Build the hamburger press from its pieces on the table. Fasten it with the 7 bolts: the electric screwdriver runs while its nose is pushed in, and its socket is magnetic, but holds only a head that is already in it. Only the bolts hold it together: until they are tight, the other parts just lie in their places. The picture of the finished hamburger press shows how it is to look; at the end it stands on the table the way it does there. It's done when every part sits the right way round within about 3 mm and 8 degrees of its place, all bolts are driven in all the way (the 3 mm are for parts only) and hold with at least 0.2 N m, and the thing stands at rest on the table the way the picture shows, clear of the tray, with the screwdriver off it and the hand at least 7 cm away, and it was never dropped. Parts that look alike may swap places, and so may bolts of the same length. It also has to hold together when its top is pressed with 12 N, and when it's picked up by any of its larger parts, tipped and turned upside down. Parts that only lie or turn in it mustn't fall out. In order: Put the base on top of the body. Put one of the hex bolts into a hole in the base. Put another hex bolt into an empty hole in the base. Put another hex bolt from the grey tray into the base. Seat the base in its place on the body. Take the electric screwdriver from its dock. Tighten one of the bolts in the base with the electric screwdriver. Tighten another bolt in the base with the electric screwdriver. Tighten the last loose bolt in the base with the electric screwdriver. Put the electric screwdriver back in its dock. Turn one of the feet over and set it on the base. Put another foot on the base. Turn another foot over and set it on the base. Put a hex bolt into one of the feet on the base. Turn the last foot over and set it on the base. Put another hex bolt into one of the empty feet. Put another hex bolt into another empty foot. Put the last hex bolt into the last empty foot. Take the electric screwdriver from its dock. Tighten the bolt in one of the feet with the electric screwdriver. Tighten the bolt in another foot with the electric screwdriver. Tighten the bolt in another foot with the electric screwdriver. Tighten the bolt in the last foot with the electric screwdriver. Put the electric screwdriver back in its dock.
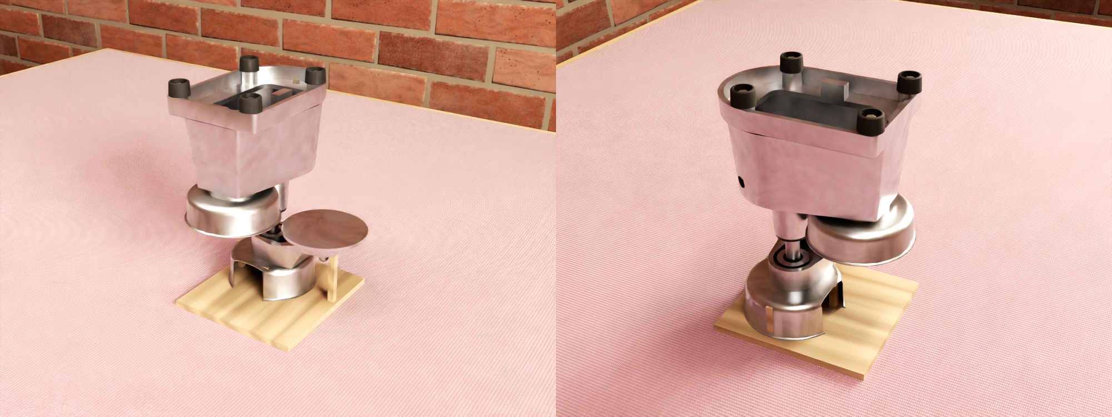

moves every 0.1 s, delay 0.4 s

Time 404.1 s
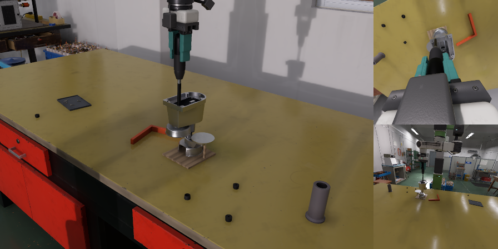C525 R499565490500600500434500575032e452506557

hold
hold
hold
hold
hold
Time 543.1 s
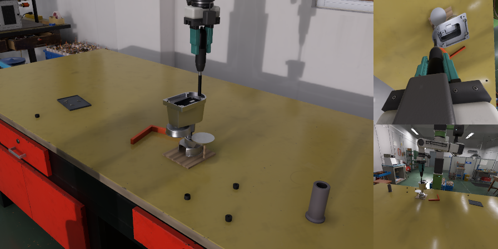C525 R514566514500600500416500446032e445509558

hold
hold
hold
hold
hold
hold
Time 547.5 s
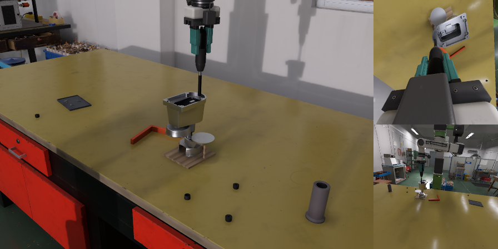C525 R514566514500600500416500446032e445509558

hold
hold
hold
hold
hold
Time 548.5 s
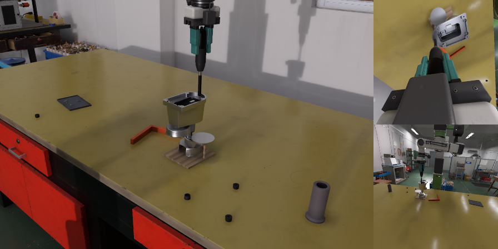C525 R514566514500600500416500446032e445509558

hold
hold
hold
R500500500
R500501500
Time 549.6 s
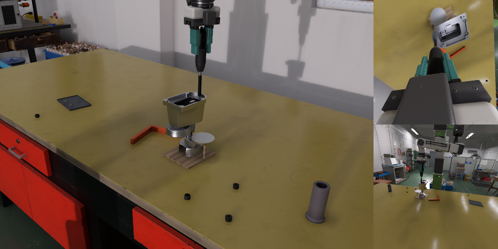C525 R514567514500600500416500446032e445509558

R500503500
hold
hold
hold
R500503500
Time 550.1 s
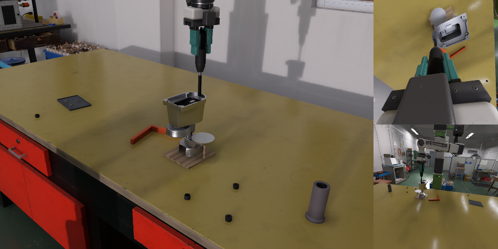C525 R514567514500600500416500446032e445509558

hold
R500503500
hold
hold
R500503500
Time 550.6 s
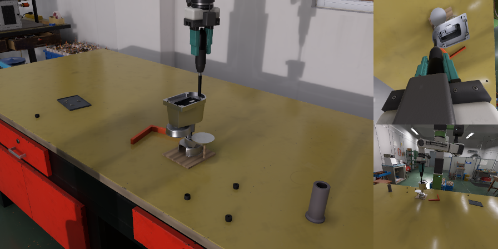C525 R514567514500600500416500446032e445509558

hold
hold
R499503500
hold
R500503500
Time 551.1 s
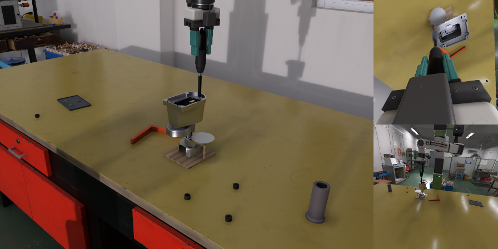C525 R514567514500600500416500446032e445509558

R500503500
hold
hold
R499503500
hold
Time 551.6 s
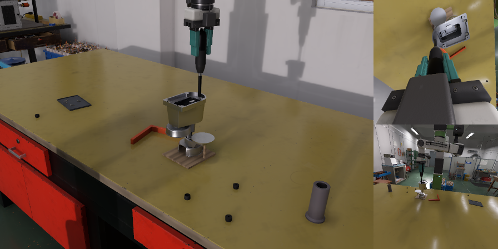C525 R514568514500600500416500446032e445509558

hold
R500503500
hold
R500504500
hold
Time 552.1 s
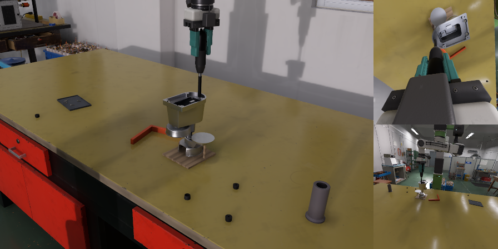C525 R514568514500600500416500446032e445509558

hold
hold
hold
hold
hold
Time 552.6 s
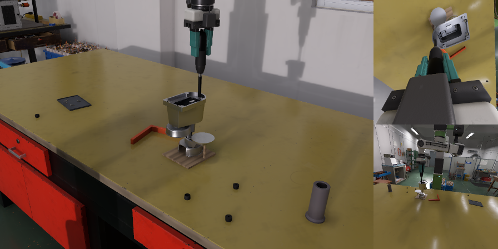C525 R514568514500600500416500446032e445510558

R500503500
hold
hold
hold
hold
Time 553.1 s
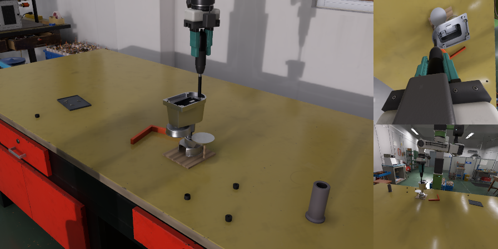C525 R514568514500600500416500446032e445510558

hold
hold
hold
hold
hold
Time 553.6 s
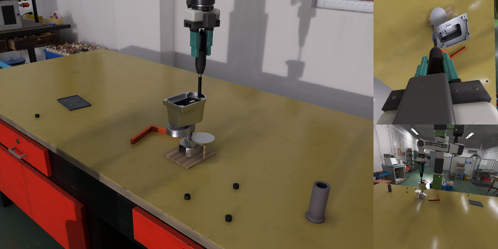C525 R514568514500600500416500446032e445510558

hold
hold
R500503500500500500500
hold
hold
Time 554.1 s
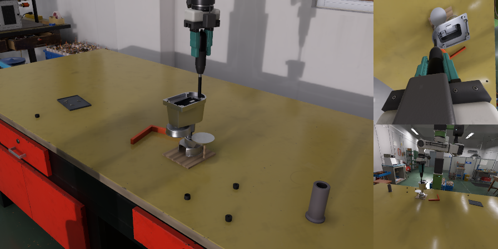C525 R514568513500600500416500445032e445510558

hold
hold
hold
hold
hold
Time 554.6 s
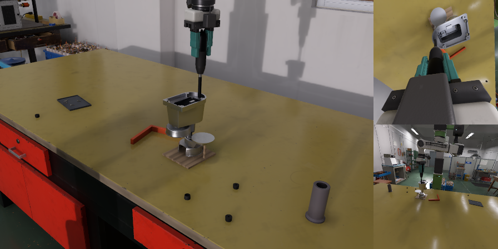C525 R514568514499600500416500445032e445510558

hold
hold
hold
hold
hold
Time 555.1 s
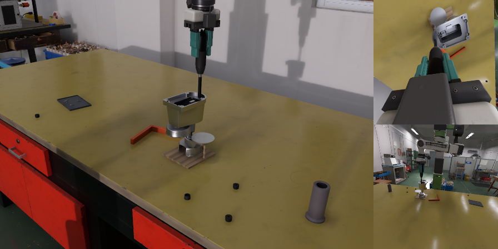C525 R514568514499600500416500445032e445510558

hold
hold
hold
hold
hold
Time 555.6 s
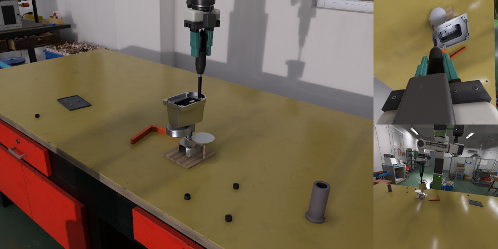C525 R514568514499600500416500445032e445510558

hold
hold
hold
hold
hold
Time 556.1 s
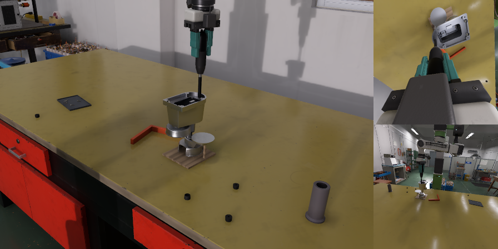C525 R514568514499600500416500445032e445510558

hold
hold
hold
R500501500
R500497500
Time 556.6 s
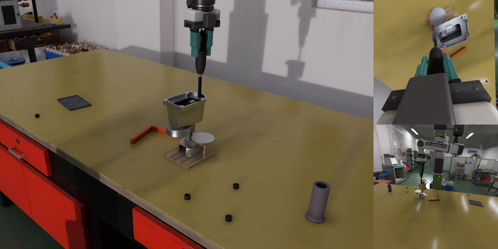C525 R514568514499600500416500445032e445510558

R500493500
R499490499
R500486498
R503487496
R504489495
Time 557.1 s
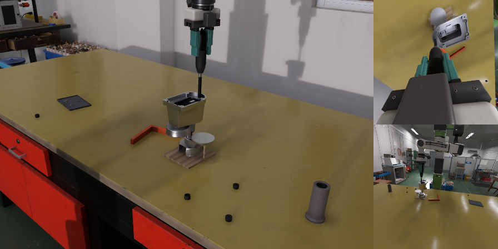C525 R515567514499600500416499445032e445509558

R502493496
R501497498
hold
hold
hold
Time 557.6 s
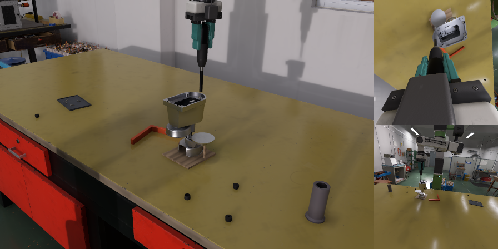C525 R515562512500600500416500445032e447507558

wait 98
R499499500
R493497496500498500500
R486495491500496500500e493496501
R479495485500494500500
R473497481500492500500
R470499479500491500500
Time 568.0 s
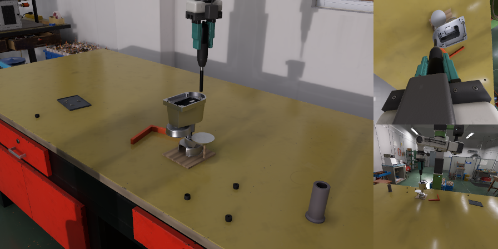C525 R515562511500600500417500444032e447507558

R470499478500491500500e492501501
R473499480500493501500
R477499484500495501500
R482498489
R486499491
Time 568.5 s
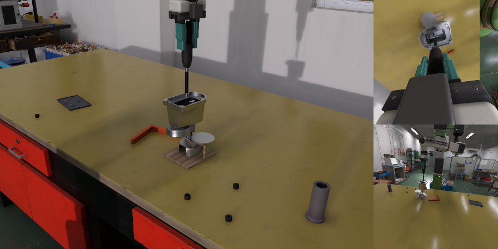C525 R501561502500600501426501433032e441507559

R492499495
hold
hold
hold
hold
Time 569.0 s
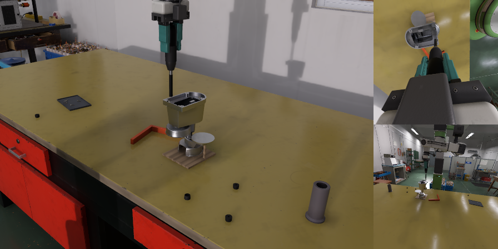C525 R492561496500600501429500430032e440508559

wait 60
R499503501
R497506503
R497506503
R498504502
R500503501
R500501500
hold
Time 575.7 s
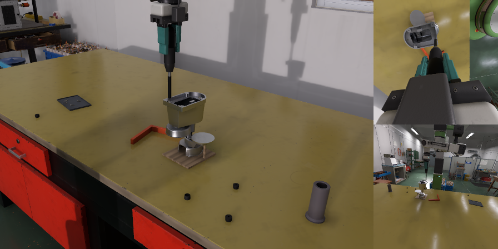C525 R491563497499600501429500430032e437509559

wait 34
R500499500
R500501500
R500502500
R500501500
hold
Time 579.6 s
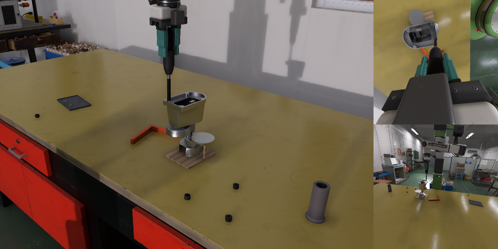C525 R491564497499600501429500430032e437510559

hold
hold
hold
hold
hold
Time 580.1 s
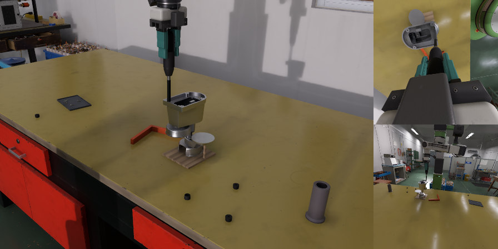C525 R491565497499600500429500430032e437511559

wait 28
R500499500
hold
R500500499
hold
hold
hold
hold
hold
hold
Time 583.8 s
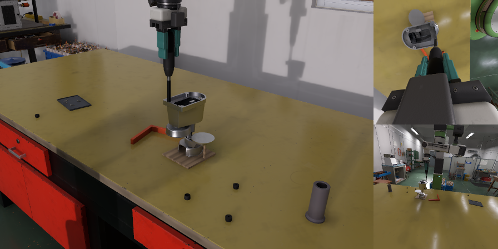C525 R491565497499600501429500430032e437511559

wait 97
R500500500
R500501500
R500502500
hold
R500503500
hold
R500503500
hold
hold
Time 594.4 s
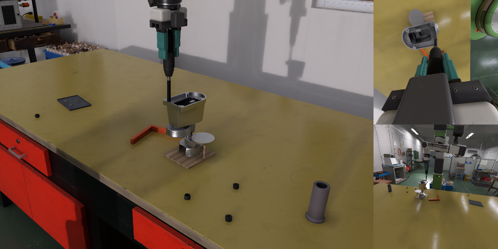C525 R491566497499600501429500430032e437511559

R500502499
R500503499
hold
hold
hold
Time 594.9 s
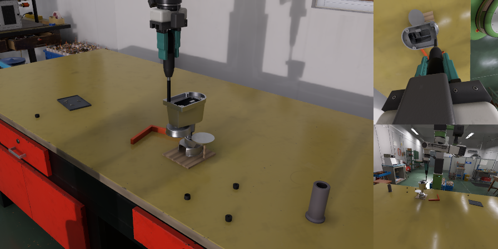C525 R491566497499600501429500430032e437511559

hold
R500503500
hold
hold
R500503500
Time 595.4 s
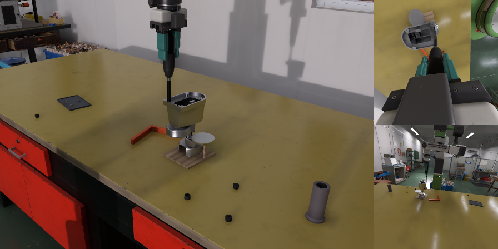C525 R491566497499600501429500430032e437511558

hold
R499503500
hold
hold
R500503500
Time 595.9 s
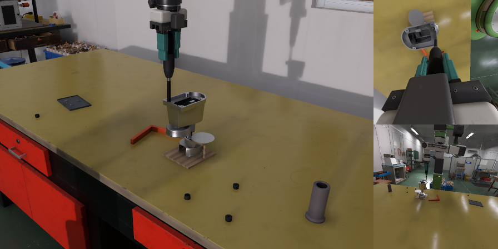C525 R491567497499600501429500430032e437512558

R500504500
hold
hold
hold
hold
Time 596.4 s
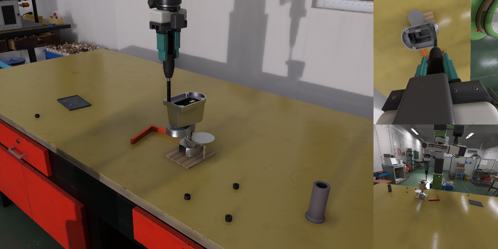C525 R491567497500600501429500430032e437512558

hold
R500503500
hold
R500504499
hold
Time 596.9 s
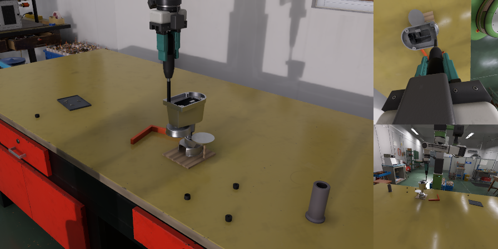C525 R491567497500600500429500430032e437512558

hold
R500503500
hold
hold
R499504500
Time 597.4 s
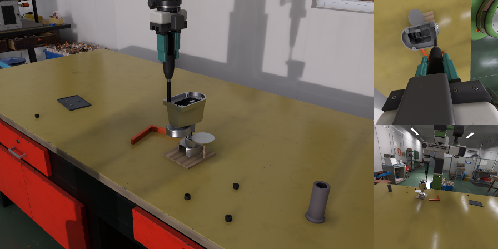C525 R491567497499600501429500430032e437512558

hold
hold
R500499500
hold
hold
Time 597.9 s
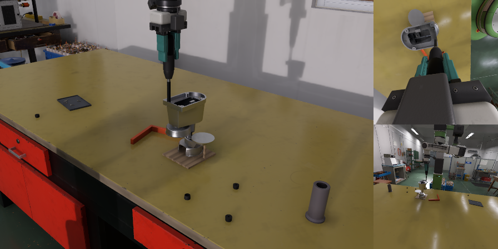C525 R491567497500600501429500430032e436512558

hold
hold
hold
hold
hold
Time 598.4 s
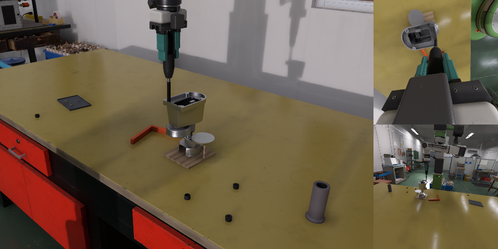C525 R491567497500600501429500430032e437512558

hold
hold
hold
hold
hold
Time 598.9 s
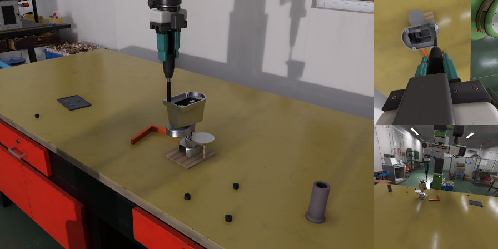C525 R491567497500600500429500430032e437512558

hold
hold
R500502500
hold
hold
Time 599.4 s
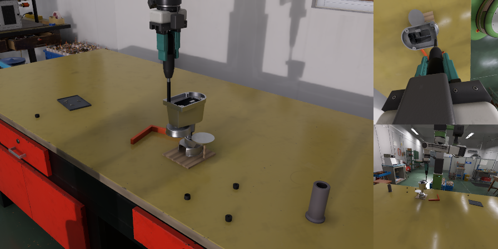C525 R491567497500600501429500430032e437512558

R500502499
hold
R500503500
hold
hold
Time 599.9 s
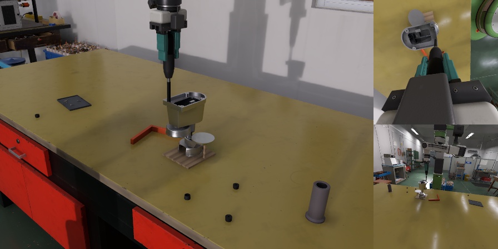C525 R491567497499600501429500430032e437512558

hold
hold
hold
R500503500
hold
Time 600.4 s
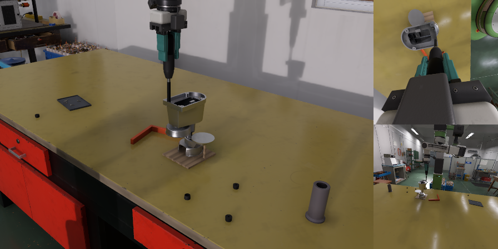C525 R491567497499600501429500430032e437512558

hold
hold
R499503500
hold
hold
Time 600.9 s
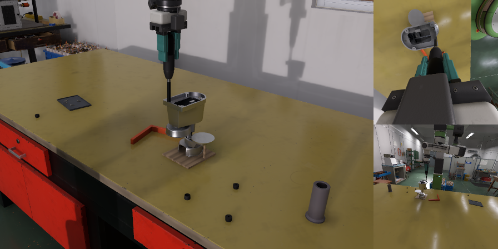C525 R491567497499600501429500430032e437512558

hold
hold
hold
hold
hold
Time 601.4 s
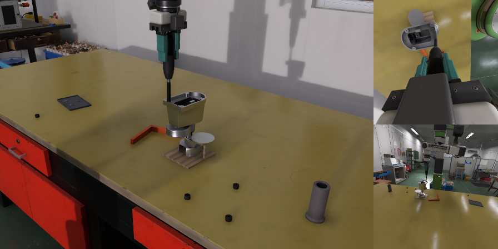C525 R491567497500600501429500430032e436512558

hold
hold
hold
hold
hold
